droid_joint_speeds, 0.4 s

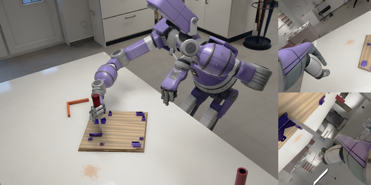R joints 98 28 -76 72 -16 17 -6, 718 30 160, 93 37 -4, -37 93 -4, 0, tips 35 64 102, 20 41 64, 5 40 64, -10 38 59. L joints 158 77 -94 119 81 -92 54, 471 331 319, 0 0 -100, -97 -25 0, 5, tips 15 -32 124, 15 -62 125, 7 -44 74, -10 -41 66. Torso joints 333. Base. Camera 1052 1084 983, -43 -72 -55, -84 54 -6

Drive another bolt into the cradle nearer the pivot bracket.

[0.00, -0.02, 0.00, -0.03, 0.00, 0.01, 0.00, 1.00, 0.000, 0.000, 0.000, 0.003, 0.000, 0.000, 0.000, 0.000, 0.000, 0.000, 0.000, 0.000, 0.00, 0.00, 0.00, 0.00, 0.00, 0.00, 0.00, 0.94, 0.000, 0.000, 0.000, 0.000, 0.000, 0.000, 0.000, 0.000, 0.000, 0.000, 0.000, 0.000, 0.000, 0.000, 0.000, 0.000]
